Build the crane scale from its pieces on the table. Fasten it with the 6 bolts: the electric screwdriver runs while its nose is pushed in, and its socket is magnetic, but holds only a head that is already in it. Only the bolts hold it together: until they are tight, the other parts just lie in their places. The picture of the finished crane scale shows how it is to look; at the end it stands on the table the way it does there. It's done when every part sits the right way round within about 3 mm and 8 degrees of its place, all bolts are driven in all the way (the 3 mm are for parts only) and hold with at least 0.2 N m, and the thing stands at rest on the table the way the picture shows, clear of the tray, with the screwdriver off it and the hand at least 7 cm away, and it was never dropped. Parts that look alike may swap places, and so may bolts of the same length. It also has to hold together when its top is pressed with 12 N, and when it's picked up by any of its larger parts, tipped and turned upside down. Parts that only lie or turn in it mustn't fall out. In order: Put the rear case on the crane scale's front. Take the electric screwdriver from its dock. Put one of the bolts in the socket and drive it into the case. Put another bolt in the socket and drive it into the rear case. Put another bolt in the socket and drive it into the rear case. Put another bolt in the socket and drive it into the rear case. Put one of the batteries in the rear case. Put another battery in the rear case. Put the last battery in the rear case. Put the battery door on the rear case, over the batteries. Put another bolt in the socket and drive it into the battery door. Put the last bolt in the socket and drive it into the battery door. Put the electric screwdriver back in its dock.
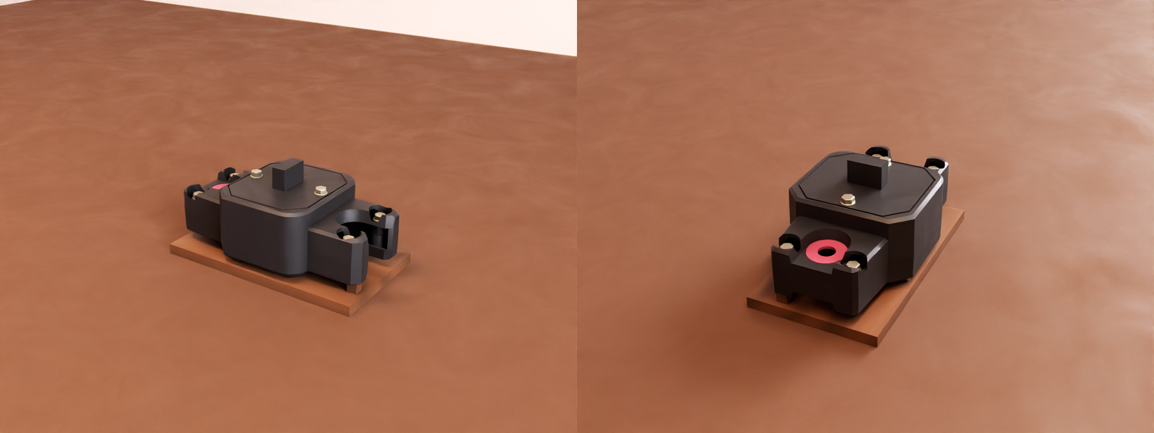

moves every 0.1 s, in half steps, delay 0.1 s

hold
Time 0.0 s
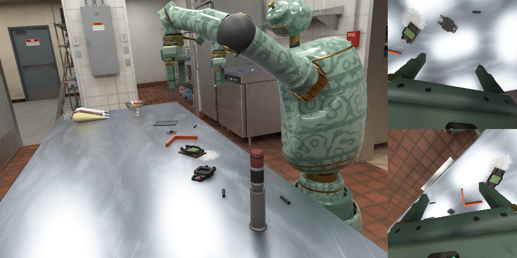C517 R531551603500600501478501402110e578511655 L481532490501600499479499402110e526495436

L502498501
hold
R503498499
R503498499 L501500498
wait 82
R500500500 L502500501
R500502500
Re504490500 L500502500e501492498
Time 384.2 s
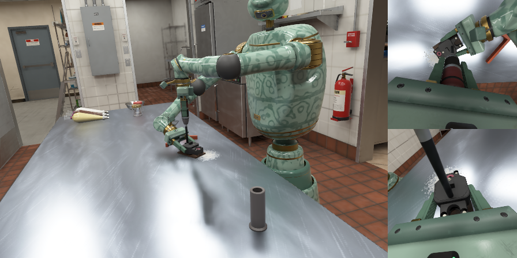C517 R488612553565543437431499428065e500555631 L485574561497600501497499600034e529521502

hold
hold
L502510501
hold
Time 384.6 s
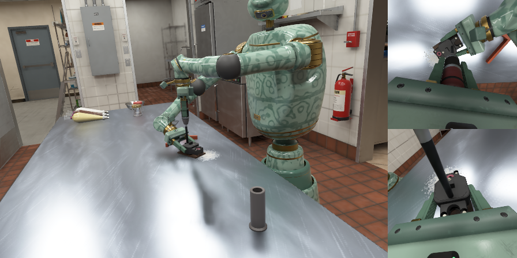C517 R488612553565543437431499428065e500555631 L485574561496600501497499600034e528521502

hold
L501510498
hold
hold
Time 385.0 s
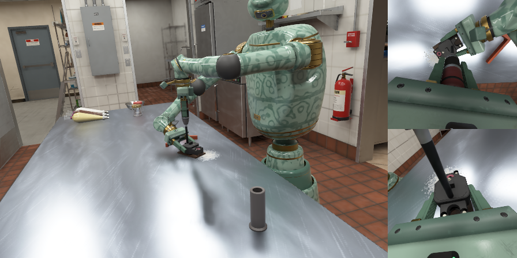C517 R488612553565543437431499428065e500555631 L485574561496600501497499600034e528521502

L502510501
hold
hold
hold
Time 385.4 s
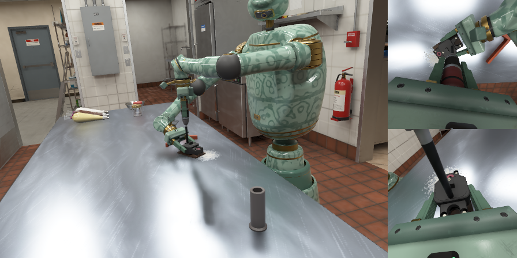C517 R488612553565543437431499428065e500555631 L485574561496600501497499600034e529521502

hold
L502510501
hold
hold
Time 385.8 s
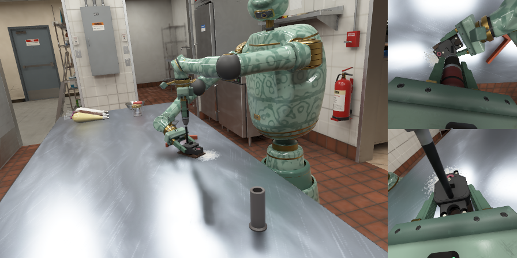C517 R488612553565543437431499428065e500555631 L485574561497600501496499600034e528521502

hold
hold
hold
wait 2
Le503536499
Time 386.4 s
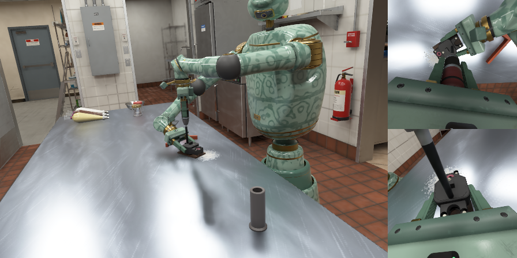C517 R488612553565543437431499428065e500555631 L485574561496600501497499600034e528521502

hold
L501510498
hold
hold
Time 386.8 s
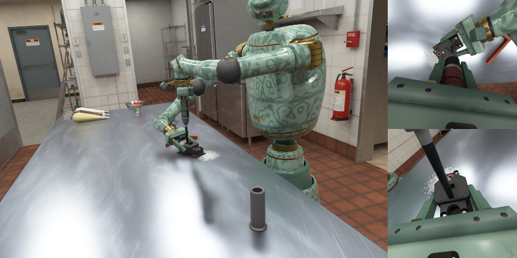C517 R488612553565543437431499428065e500556632 L485574561497600501497499600034e529524502

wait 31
L502508501
L502504501
L502496501
L503486499
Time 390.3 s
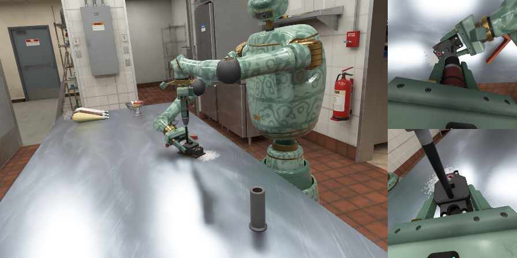C517 R488612553565543437431499428065e500556632 L485574561497600501497499600034e528524502

L503470499
L500446500
L501428498
R502502501499500502519 L502418492
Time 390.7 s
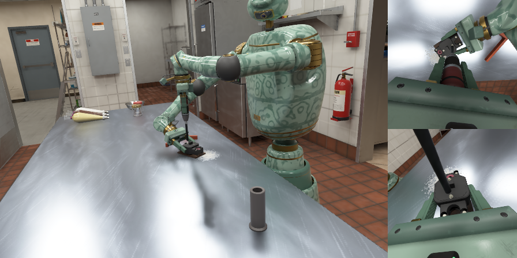C517 R488612553565543437431499428065e500556632 L485568561497600501497499600034e528520502

L508422475500498500500
L514436453500496500500
R499496502 L523456431500492500500
R496490504 L532474413501490498500
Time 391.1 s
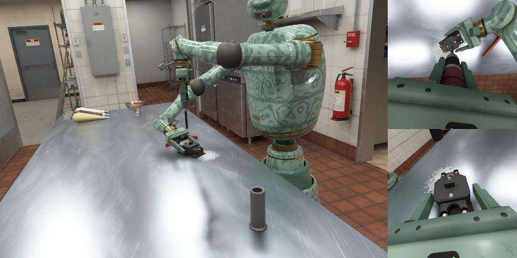C517 R488612553565543437431499428084e500556632 L486553556496600501496499600034e530510497

R487480512 L537486402501490498500
R481468520 L537492398498490499500
R472456529 L537496398498490499500
R466446537 L538498396499488497500
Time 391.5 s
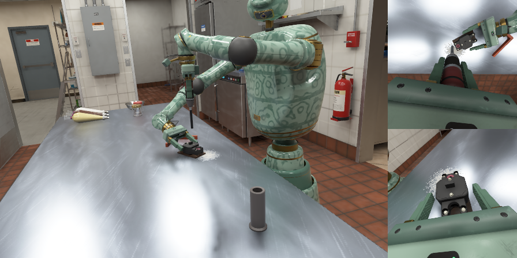C517 R485607556565543437431499428084e497552636 L494549534496600501488498599034e542508476

R460438540e481456524 L537498393501488498500
R459434542 L539500394500488500500
R458432544 L538500396498490499500
R459432547 L538500396498490499500
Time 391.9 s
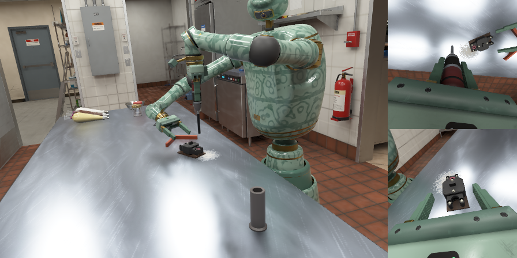C517 R478596563565543437431498428084e495545641 L500549515496600501481498598034e552508465

R461436543 L536498395498490499500
R466446537 L538498396500488500500
R473458527 L539498394501488498500
R482470518 L538500396500490500500
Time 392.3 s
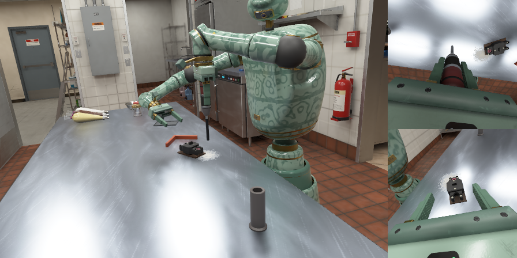C517 R469583572565543437431499428084e492538644 L508549494496600501473498596034e567510454

R493484510 L535500399498490499500
R497492505 L536500397498488499500
L536498397498490499500
L537498398500490500500
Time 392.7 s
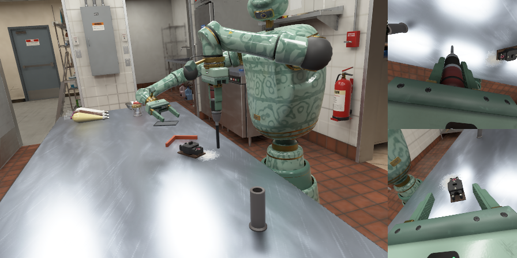C517 R467579575565543437431498428084e492536644 L515550473497600501466498594034e582512448

R502500501 L537496398500490500500
L538496396500488500500
L538496396498488499500
L537498398498490499500
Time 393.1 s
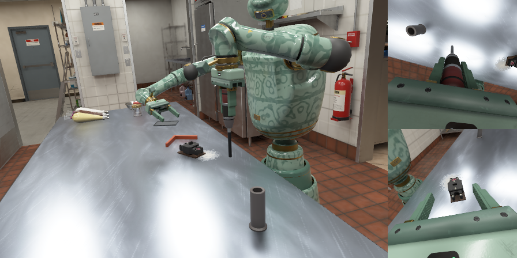C517 R467579575565543437431499428084e492536644 L522549451497600501459498591034e592514446

L534500401497490501500
L536502402499490502500
L534506410500490500500
L529508419498492499500
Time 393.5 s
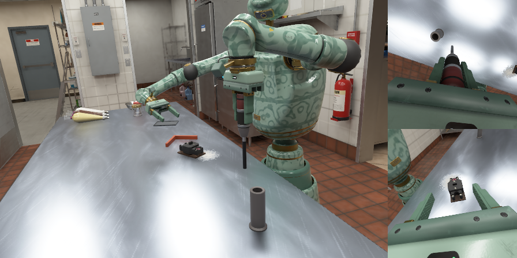C517 R467579575565543437431499428084e492536644 L530550430497600500452498588034e597515445

L521508439498494499500
L513506460497496501500
L508502479
L504500493498498499500
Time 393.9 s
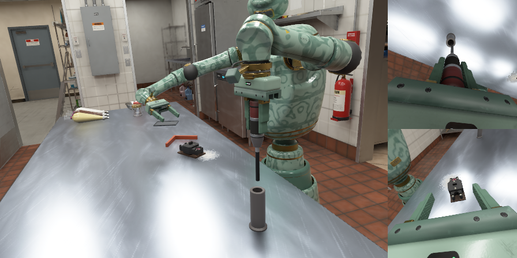C517 R467579575565543437431499428084e492536644 L534552417497600500448498586034e597516445

hold
L499496502500500500500
hold
hold
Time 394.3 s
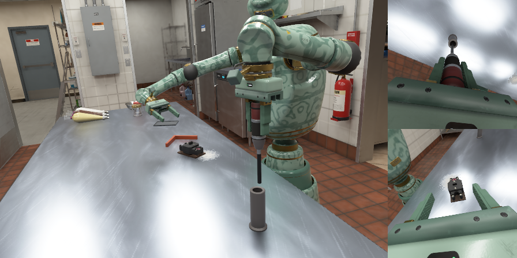C517 R467579575565543437431499428084e492536644 L535553415497600500448499585034e597516445

hold
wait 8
L502500501
L497506501
L496518500499500502500
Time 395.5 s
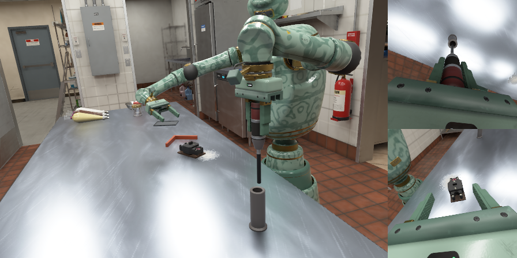C517 R467579575565543437431499428084e492536644 L534553415497600500448499585034e597516445

L496534500
L497552501
L497568501
L498574499
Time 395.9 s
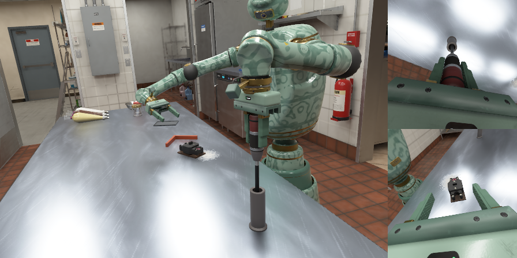C517 R467579575565543437431499428084e492536644 L533562415496600499448499585034e597518445

L500576500e506514501
L502566501
L502544501
L501524503
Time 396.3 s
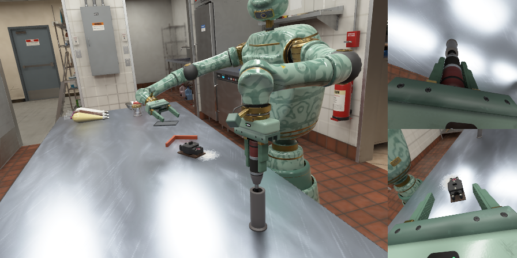C517 R467579575565543437431499428084e492536644 L533577415497600499448499585034e598522445

L502508501
L502500501
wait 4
L502500501
L502504501
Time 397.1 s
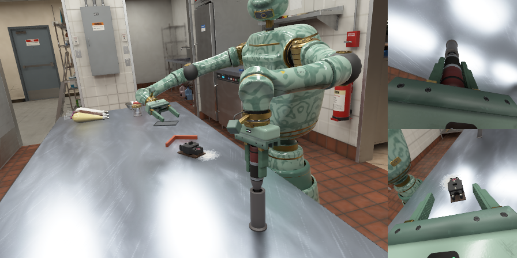C517 R467579575565543437431499428084e492536644 L533580415496600499448499585034e598523445

L502506501
L502506501
L501506503
L501506503
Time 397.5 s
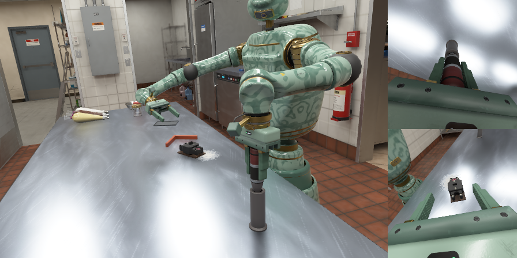C517 R467579575565543437431499428084e492536644 L533582415496600499448499585034e598523445

L502504501
L502504501
hold
hold
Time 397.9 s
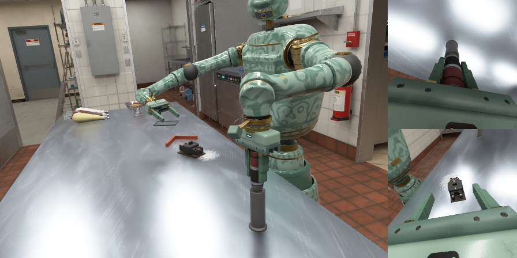C517 R467579575565543437431499428084e492536644 L533583415496600499448499585034e598524445

hold
hold
hold
L501500503500500500526
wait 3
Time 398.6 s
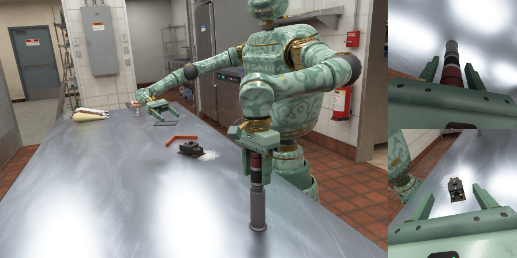C517 R467579575565543437431499428084e492536644 L533583416497600499448499585060e598524445

L501498498
L501490498
L500480500500500500504
L502462501
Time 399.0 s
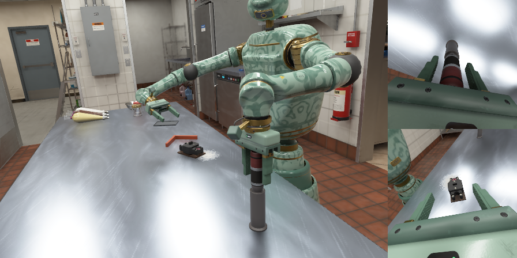C517 R467579575565543437431499428084e492536644 L533583415496600499448499585060e598524446

L502444501500500500503
L500426500
L500416500
L500416500
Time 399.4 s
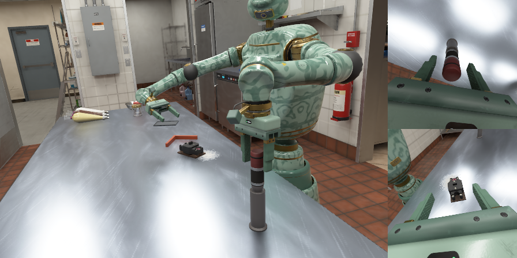C517 R467579575565543437431499428084e492536644 L533572415496600499448499585067e598521445

L500426500500498500503
L502446501
L502464501
L502480501
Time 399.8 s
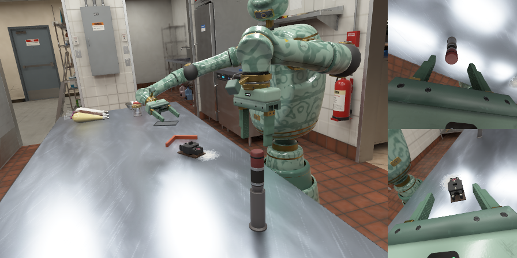C517 R467579575565543437431499428084e492536644 L533557415496600499447499585070e597517445

hold
hold
hold
hold
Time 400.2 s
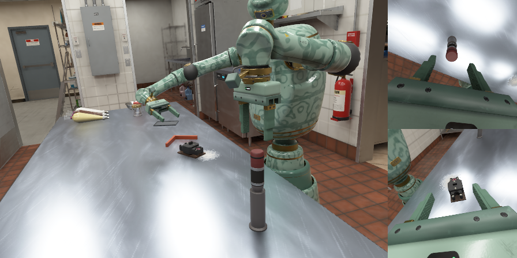C517 R467579575565543437431499428084e492536644 L533555415496600499447499585070e597516445

hold
hold
hold
hold
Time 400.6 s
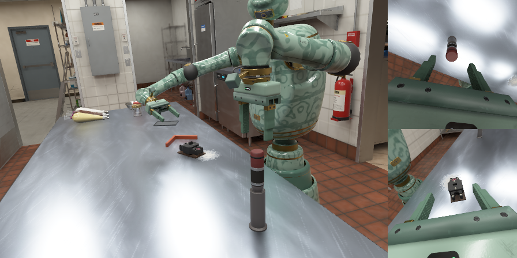C517 R467579575565543437431499428084e492536644 L533555415496600499447499585070e597516445

hold
hold
hold
hold
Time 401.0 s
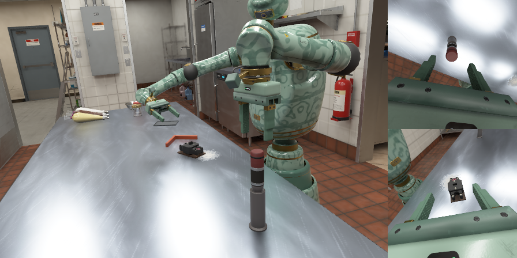C517 R467579575565543437431499428084e492536644 L533555415496600499447499585070e597516445

done
